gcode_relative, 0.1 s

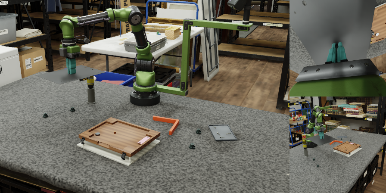R 371 -202 247, 2 3 -100, 31 95 4, 7. Camera 1615 794 731, -84 -41 -36, -44 90 1

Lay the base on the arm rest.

G91 G1 X9.0 Y19.1 Z1.0 A-0.1 B0.0 C-3.6 S0.0
